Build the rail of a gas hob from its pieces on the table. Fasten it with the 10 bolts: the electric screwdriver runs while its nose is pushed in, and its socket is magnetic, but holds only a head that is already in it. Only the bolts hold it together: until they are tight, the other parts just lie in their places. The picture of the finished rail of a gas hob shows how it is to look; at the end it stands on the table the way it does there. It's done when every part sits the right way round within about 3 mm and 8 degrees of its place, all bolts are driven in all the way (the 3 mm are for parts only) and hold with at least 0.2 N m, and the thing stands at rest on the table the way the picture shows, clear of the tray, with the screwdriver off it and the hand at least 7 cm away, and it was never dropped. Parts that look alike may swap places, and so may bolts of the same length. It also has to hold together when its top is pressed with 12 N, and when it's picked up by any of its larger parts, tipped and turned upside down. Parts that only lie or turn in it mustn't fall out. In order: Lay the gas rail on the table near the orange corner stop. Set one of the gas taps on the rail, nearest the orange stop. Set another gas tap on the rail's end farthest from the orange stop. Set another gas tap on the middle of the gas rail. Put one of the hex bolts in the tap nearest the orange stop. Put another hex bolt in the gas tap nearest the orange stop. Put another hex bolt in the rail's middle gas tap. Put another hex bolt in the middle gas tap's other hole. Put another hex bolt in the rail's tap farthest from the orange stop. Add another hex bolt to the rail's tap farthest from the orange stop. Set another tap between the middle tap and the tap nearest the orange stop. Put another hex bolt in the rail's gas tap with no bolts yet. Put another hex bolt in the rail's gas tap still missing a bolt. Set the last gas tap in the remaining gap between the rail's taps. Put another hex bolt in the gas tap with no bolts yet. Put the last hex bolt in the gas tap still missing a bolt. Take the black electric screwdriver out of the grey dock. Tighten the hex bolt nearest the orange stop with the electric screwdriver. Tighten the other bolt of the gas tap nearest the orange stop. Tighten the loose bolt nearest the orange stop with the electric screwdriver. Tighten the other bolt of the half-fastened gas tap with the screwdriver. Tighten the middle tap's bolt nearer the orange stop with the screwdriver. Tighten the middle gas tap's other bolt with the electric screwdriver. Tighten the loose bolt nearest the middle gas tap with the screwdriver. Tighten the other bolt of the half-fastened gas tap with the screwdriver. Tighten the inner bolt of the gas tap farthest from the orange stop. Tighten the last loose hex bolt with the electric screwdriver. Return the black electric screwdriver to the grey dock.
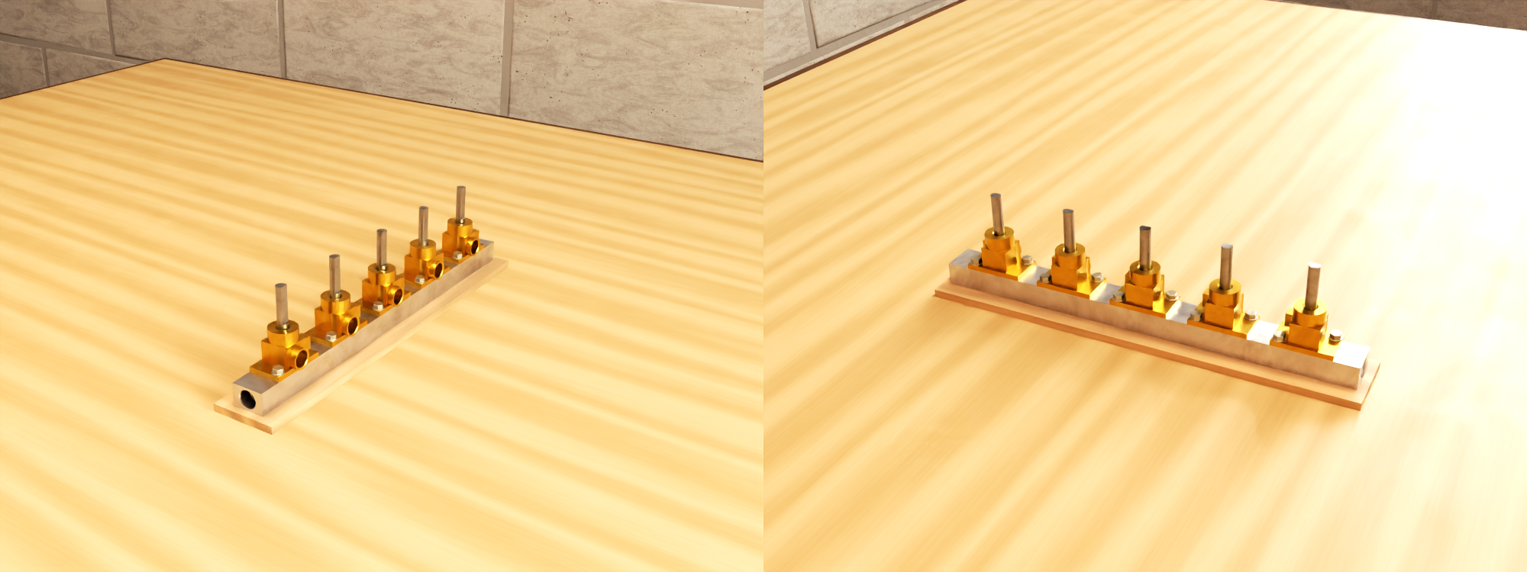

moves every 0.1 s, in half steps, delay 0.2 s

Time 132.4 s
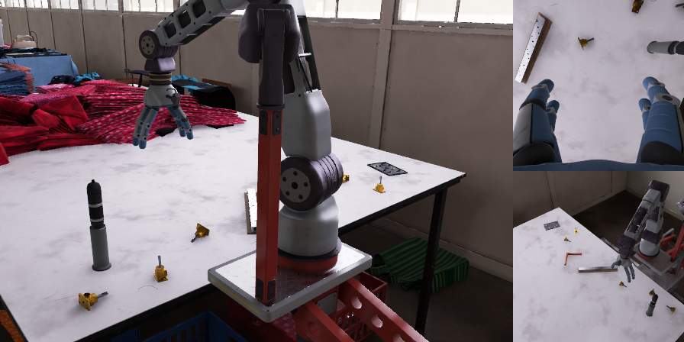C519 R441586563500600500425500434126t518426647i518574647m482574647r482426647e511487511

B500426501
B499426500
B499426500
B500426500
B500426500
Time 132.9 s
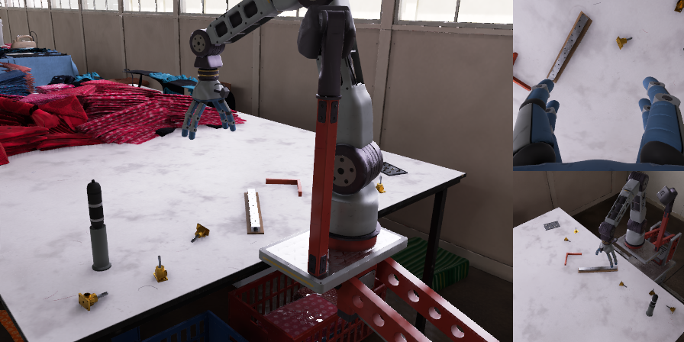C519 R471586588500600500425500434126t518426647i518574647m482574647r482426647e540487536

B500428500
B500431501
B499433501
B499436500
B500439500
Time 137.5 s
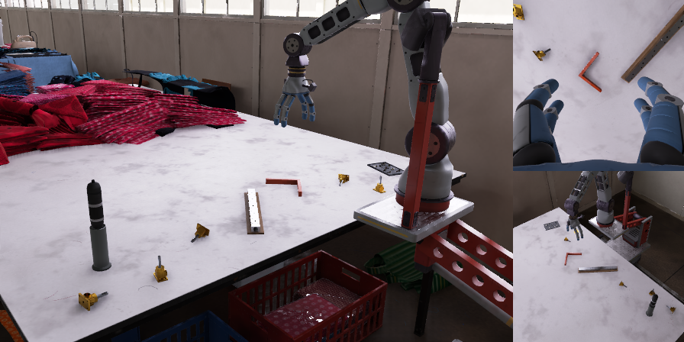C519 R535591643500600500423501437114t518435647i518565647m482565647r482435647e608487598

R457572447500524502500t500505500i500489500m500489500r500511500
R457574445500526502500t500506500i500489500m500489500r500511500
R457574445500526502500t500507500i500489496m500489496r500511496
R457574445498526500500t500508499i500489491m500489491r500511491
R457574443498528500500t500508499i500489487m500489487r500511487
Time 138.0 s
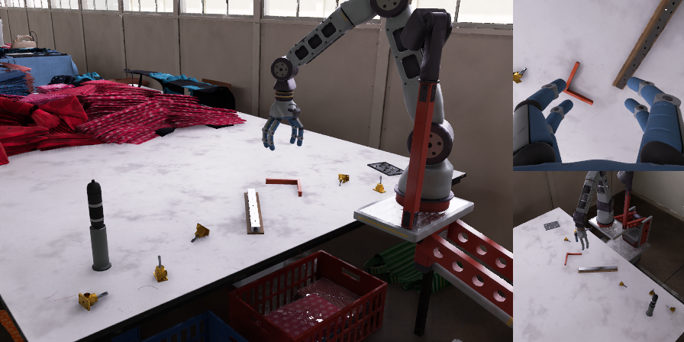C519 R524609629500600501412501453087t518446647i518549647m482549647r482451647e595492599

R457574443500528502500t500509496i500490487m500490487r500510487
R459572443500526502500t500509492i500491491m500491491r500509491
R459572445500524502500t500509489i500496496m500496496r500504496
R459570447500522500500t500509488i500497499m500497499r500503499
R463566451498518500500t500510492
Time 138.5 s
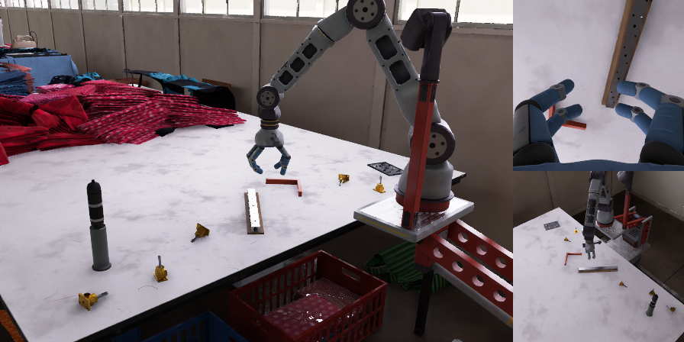C519 R513629614500600501403500476056t518459643i518531632m482531632r482469632e577500597

R467556459498514502500t500506500i500494498m500494498r500506498
R475546467500512502500t500506503i500486495m500486495r500514495
R479534474500508502500t500510499i500479490m500479490r500521490
R488522482t500511494
R494510490t500500496i500509504m500509504r500491504
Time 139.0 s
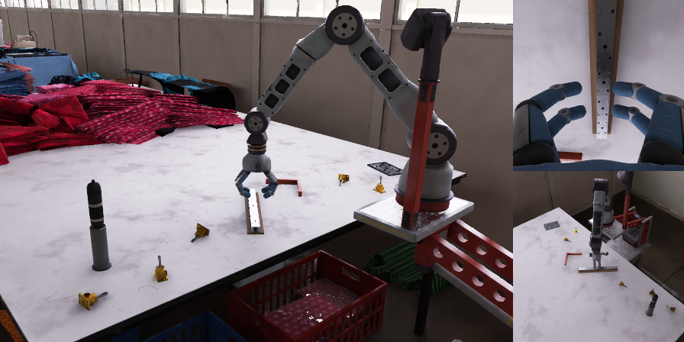C519 R503646602500600501400500492037t518471634i518524629m482524629r482476629e563510593

Rt500493499i500517508m500517508r500483508
R500500500
hold
hold
Rt500499501
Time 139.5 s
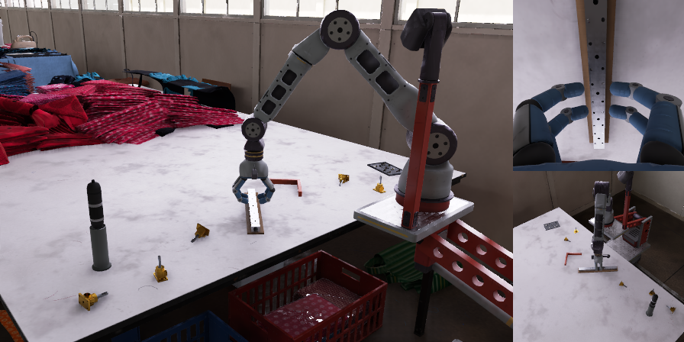C519 R501649599500600500400500494036t518473631i518525630m482525630r482475630e560512592

Rt500500499
hold
Rt500501499
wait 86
R500502500
R500512502500502500500
R500522502
R500528502
R500528502
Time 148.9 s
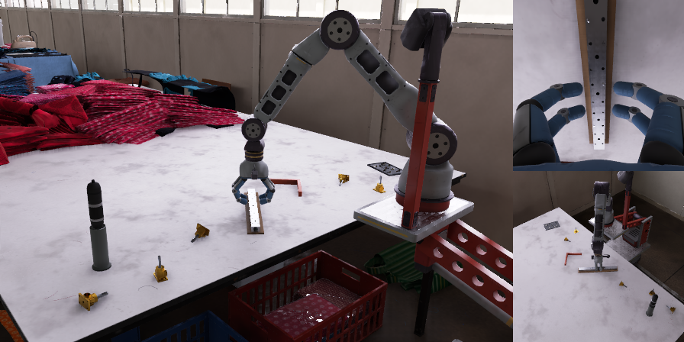C519 R501650599499600500400500494039t518472630i518528631m482528631r482472631e560513592

R500522502
R500516502
R500510502
R500506500
R500504500
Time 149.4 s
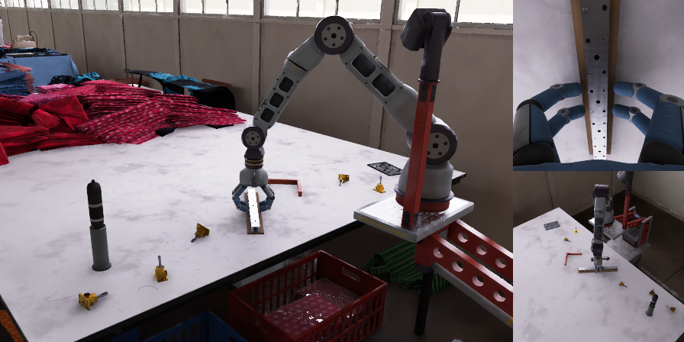C519 R501656600500600500400500495039t518472630i518528631m482528631r482472631e556516593

hold
hold
Rt500501500i500498500m500498500r500501500
Rt500505500i500495500m500495500r500505500
hold
Ri500495500m500495500r500505500
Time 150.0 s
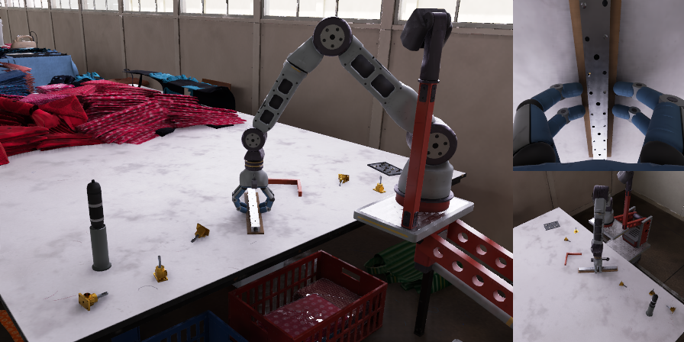C519 R501657600500600500400500495038t518473630i518527631m482527631r482473631e556517593

Rt500502500i500495500m500495500r500505500
Rt500502500i500495500m500495500r500505500
Rt500502500i500495500m500495500r500505500
Rt500503500i500495500m500495500r500505500
Rt500504501i500500499m500500499r500500499
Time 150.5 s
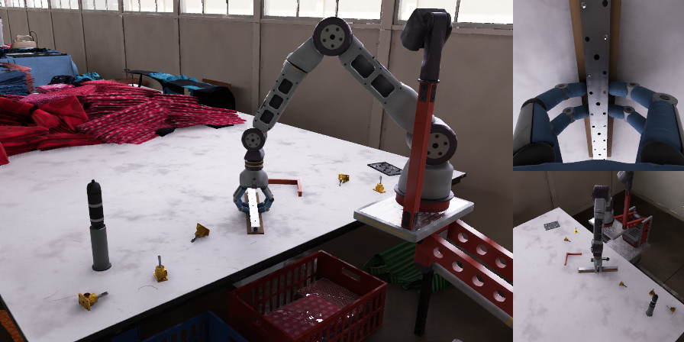C519 R501657600500600500400500495025t518478630i518519631m482519631r482480631e556517593

Rt500504500i500500499m500500499r500500499
Rt500500499i500496498m500496498r500504498
Rt500503497i500489496m500489496r500510496
Rt500507495i500484493m500484493r500515493
Rt500509495i500484492m500484492r500516492
Ri500486493m500486493
hold
Rt500508496
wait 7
R500496500
R500490500
R500480500
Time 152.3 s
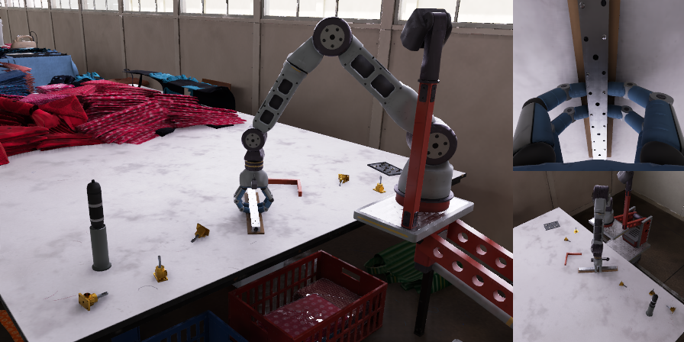C519 R501657600500600500400500495020t518481630i518517630m482517630r482481630e556517593

R500468500
R500464500
R502466500
R500474500t500508495
R500486500
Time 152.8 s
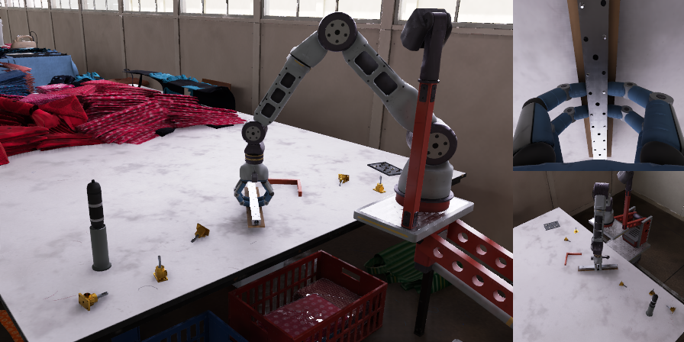C519 R502651600499600500400499495020t518481630i518517630m482517630r482481630e559514593

hold
hold
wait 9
R506496510500502500500
R515494526500506500500
R523494545500510500500
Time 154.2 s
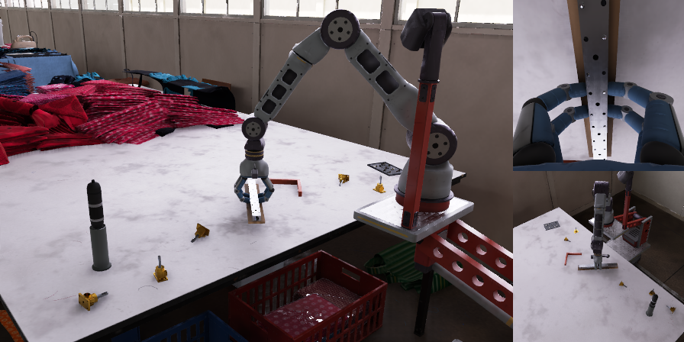C519 R502649600500600500400500495020t518481630i518517630m482517630r482481630e561512593

R531496559500514500500
R538494573500520500500
R544490585500526500500
R546490591500532500500
R548492591500534498500r500515493
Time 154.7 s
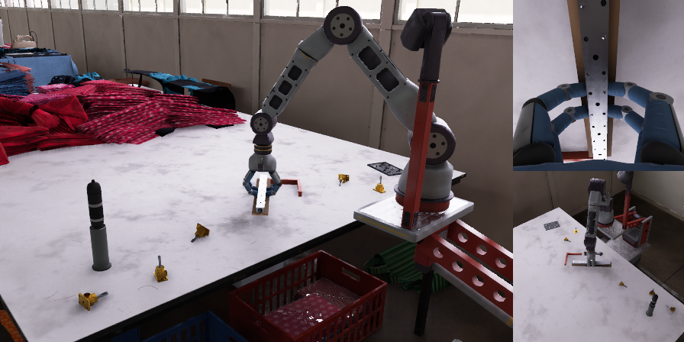C519 R510648615499600500400499508020t518481630i518517630m482517630r482481630e564510600

R546494589500536498500
R544492585502536500500
R544492583502536500500
R542492581502536500500
R542494579500536498500
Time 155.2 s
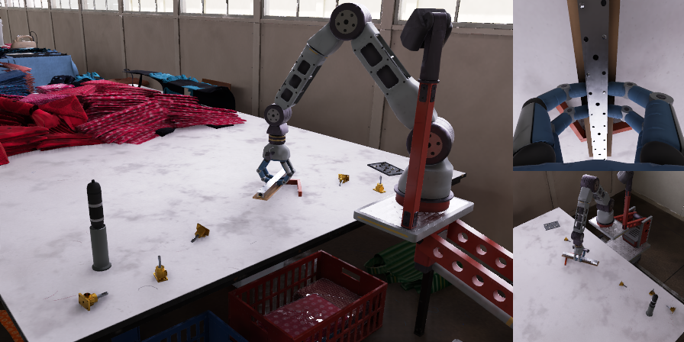C519 R522646639499600500408499540020t518481630i518517630m482517630r482481630e572507613

R540494579500536498500
R540494581502536500500
R540494583502534500500
R542492585502534500500
R542492587502536498500
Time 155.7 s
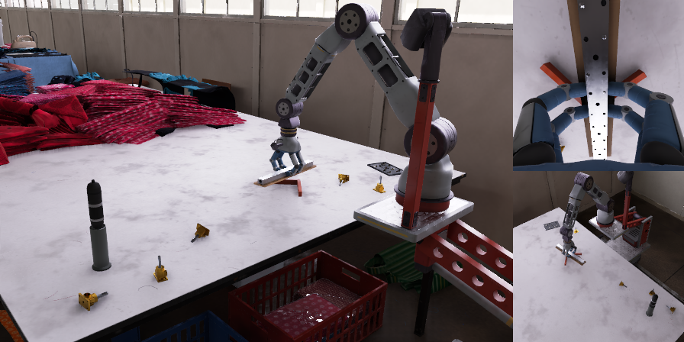C519 R533645661500600500427500568020t518481630i518517630m482517630r482481630e579508624

R544490589502536498500
R548494591500534500500
R548500591502530500500
R544512587502526500500
R531530561502518500500
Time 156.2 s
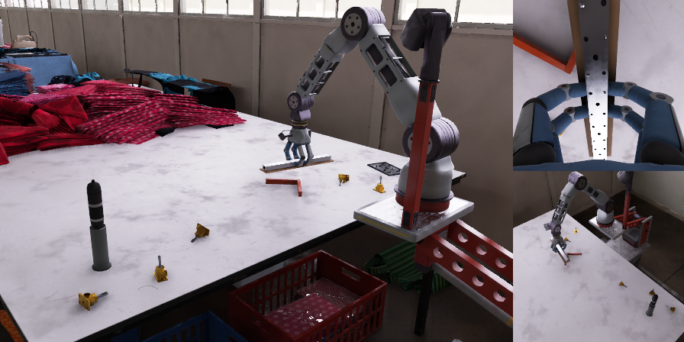C519 R546643685500600500452500588020t518481630i518517630m482517630r482481630e586510636

R519548532500512500500
R506550510500508500500
R502540502
R500522498502500500500
hold
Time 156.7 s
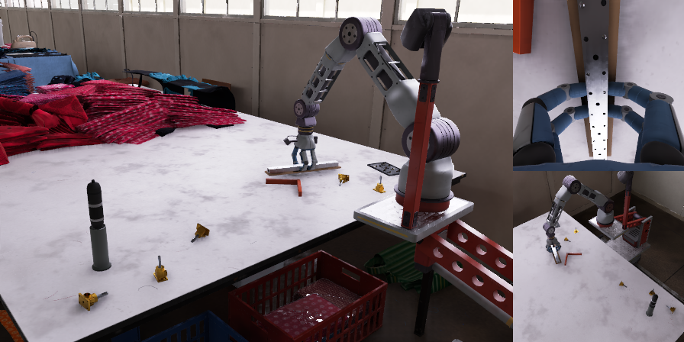C519 R552654696500600501465500594020t518481630i518517630m482517630r482481630e587517647

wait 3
R500498500
R500500500
R500504500
R500504500
R500504500
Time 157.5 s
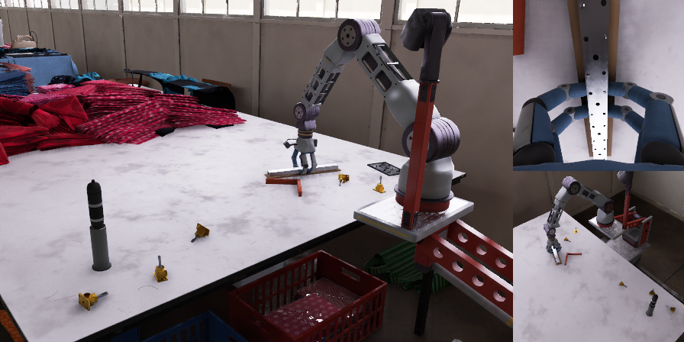C519 R552656696500600501464499593020t518481630i518517630m482517630r482481630e586519648

R500504500
R500506500
R500498500t500509495i500487494
hold
hold
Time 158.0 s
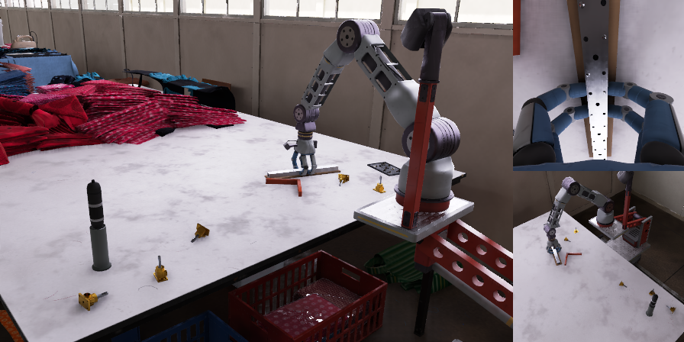C519 R552657696500600501464499593020t518481629i518517630m482517630r482481630e586520648

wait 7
R500500500t500508496i500488494m500487494r500514494
Rt500504498i500494498m500494498r500507498
Rt500499500i500499500m500499500r500501500
Ri500501500m500501500r500499500
Rt500499500
Rt500499500i500501500m500501500r500499500
Rt500498500i500502500m500502500r500499500
Rt500494501i500507500m500507500r500495500
Rt500494500i500509499m500508499r500493499
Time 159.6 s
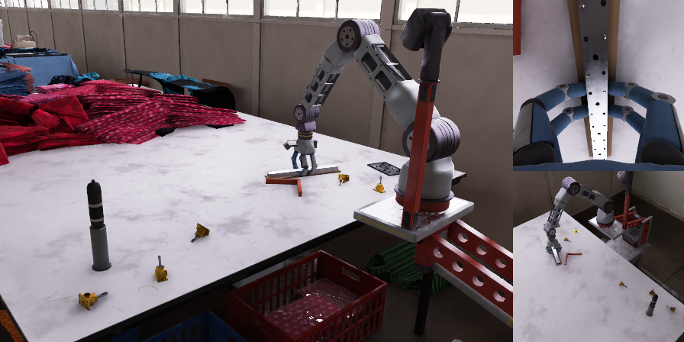C519 R552657696500600501464499593024t518479630i518518631m482519631r482479631e586520648

Rt500497501i500506500m500506500r500495500
Rr500498500
Rt500501500
hold
R500488500
R500474500
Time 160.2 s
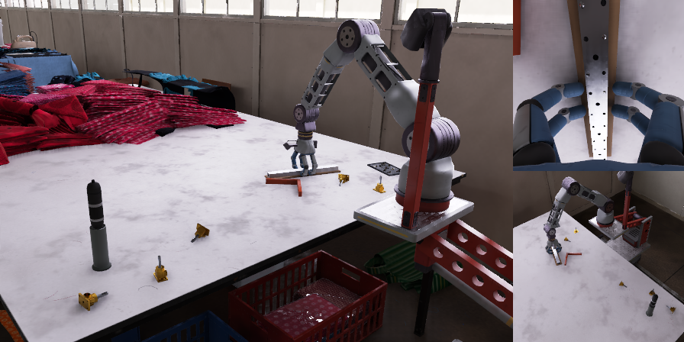C519 R552657696500600501464499593036t518474631i518526631m482526631r482474631e586520648

R500462500
R500458500
R500468500
hold
hold
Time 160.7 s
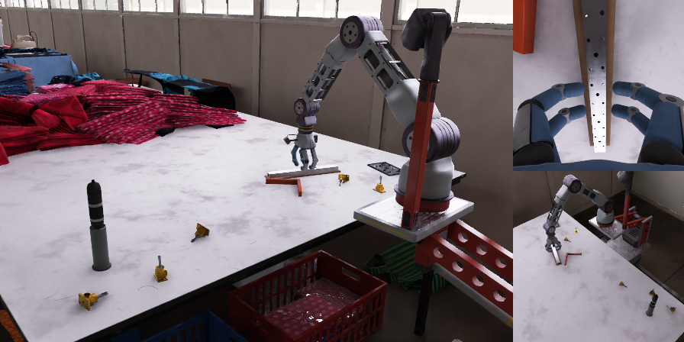C519 R552650696500600502464499593036t518474630i518526631m482526631r482474631e588516645

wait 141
R500498500
R500490500
R500484500
R500486500
hold
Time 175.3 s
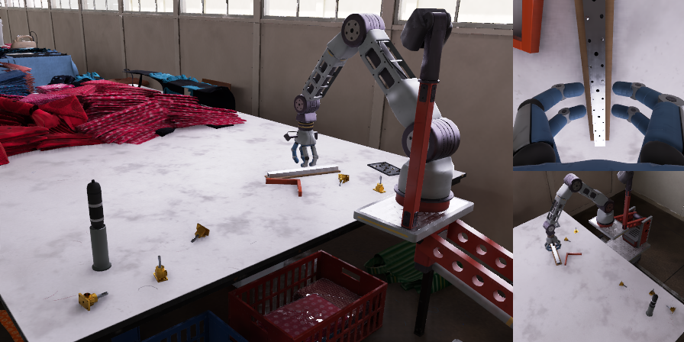C519 R552648696501600501464499593036t518474630i518526631m482526631r482474631e589514644

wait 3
Rt500499501i500501501m500501501r500499501
Rt500491508i500509508m500509508r500491508
Rt500474516i500525516m500526516r500474516
Rt500465516i500539515m500539515r500461515
Rt500466509i500534509m500534509r500466509
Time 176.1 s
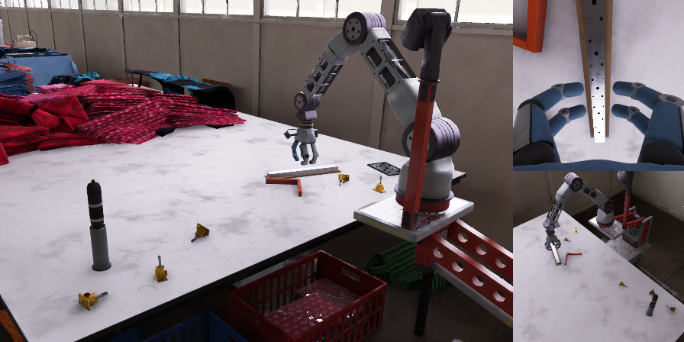C519 R552646696501600501464499593040t518472632i518528633m482528633r482472633e589514644

Rt500477502
Rt500486499i500511499m500511499r500489499
Ri500506499
Rt500497499m500504499
hold
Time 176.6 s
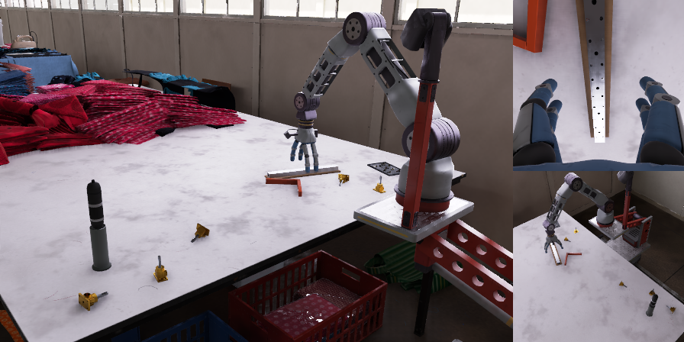C519 R552646696501600501464499593125t518429648i518570648m482570648r482430648e589514644

hold
R500498500t500501500i500498500m500499500r500501500
R500484498500512500500t500505500i500495500m500495500r500504500
R502464496500526498500t500508500i500492500m500492500r500508500
R510448488498542498500t500510500i500490500m500490500r500510500
R521442477498560498500t500510499i500489499m500490499r500510499
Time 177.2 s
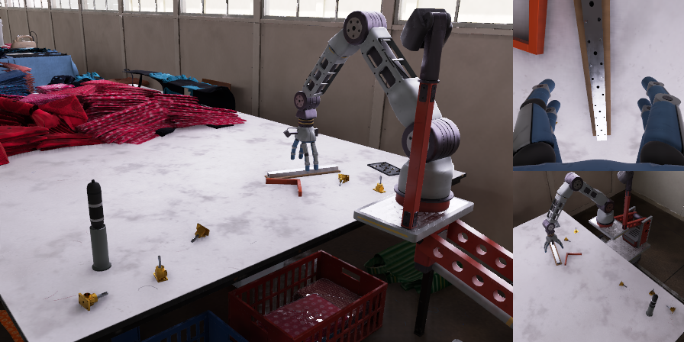C519 R552644695501600501470499595126t518429647i518571647m482570647r482429647e590513643

R541456465498576498500t500508499i500489499m500490499r500510499
R555476455498586496500t500506499i500490499m500490499r500510499
R559492449498590496500t500505500i500490500m500489500r500511500
R557496449500592494500t500506500i500489500m500489500r500511500
R553500451500594494500t500507500i500488500m500488500r500512500
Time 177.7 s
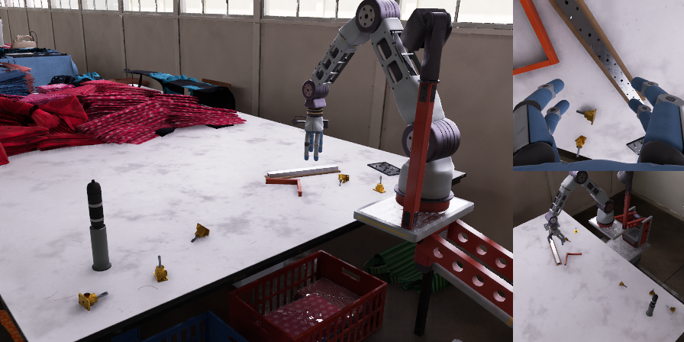C519 R561633687503600499534500594096t518442646i518554646m482555646r482445646e597504635

R549500453500592494500t500508500i500488500m500488500r500512500
R547500457500592494500t500509500i500488500m500488500r500512500
R549500459500592492500t500509500i500488500m500488500r500512500
R549506459502592492500t500509500i500488500m500488500r500512500
R549510461502588492500t500508500i500488500m500488500r500512500
